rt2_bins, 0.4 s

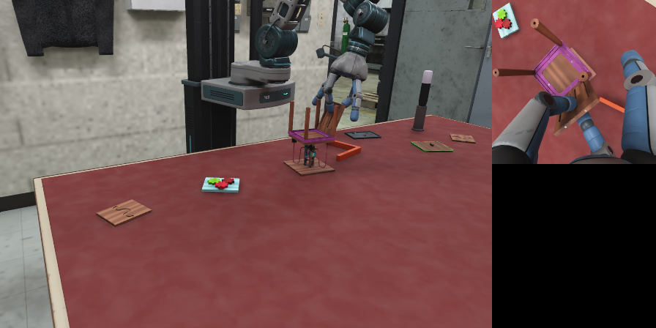R 530 -121 935, -15 -30 -94, 36 87 -33, 0, tips 0 -7 157, 97 0 156, 0 12 157, -97 0 156. Base. Camera 1113 -1071 1169, -66 67 -36, 71 71 2

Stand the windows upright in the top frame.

0 127 125 129 140 123 128 254 128 128 128 128 128 128 128 128 128 128 128 128 128 128 128
